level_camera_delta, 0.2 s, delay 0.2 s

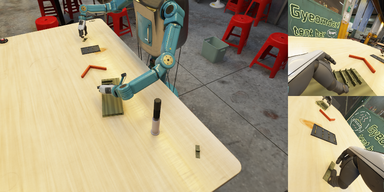R -514 806 1530, 0 100 0, -24 0 -97, 12, tips 18 27 106, 17 66 107, 7 44 74. L -220 771 848, -13 58 80, 99 0 16, 53, tips 15 -1 125, 15 -93 125, 6 -44 74. Base. Camera 833, 0 71 71, 100 -1 0

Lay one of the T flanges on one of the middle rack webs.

R498507498500500500500t500500500i500500500m500500499 L500500500500500500501t500500500i500500500m500500499
